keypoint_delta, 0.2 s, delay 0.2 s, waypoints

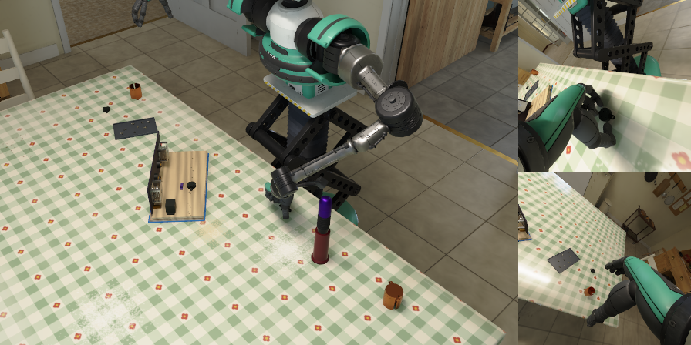R -364 751 1752, 0 100 0, -83 0 -56, 96, tips 15 -12 123, 21 106 124, 4 106 125, -13 107 122, -28 104 102. L 68 1071 1137, 0 100 0, 7 0 -100, 22, tips 17 -21 106, 17 -73 108, 6 -44 74, -10 -40 66, -21 -39 59. Base. Camera 1069, 0 63 77, 100 1 0

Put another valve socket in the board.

R500500500 L500502500500501505500501496t499500500i500499500m500500500r500499500l500500500 B500500500
